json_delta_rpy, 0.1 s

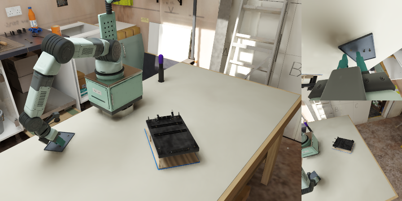R 44 -422 33, -12 49 -86, -97 -25 0, 28. Camera 1074 -874 838, -59 64 -50, 75 66 -3

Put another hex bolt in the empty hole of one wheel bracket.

{"arm": {"grip": 0.13}}
